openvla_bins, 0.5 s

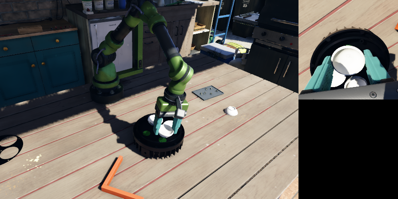R 56 104 733, -17 84 52, -95 0 -31, 59. Camera 590, 4 -83 -55

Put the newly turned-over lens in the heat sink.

127 135 134 124 128 127 144
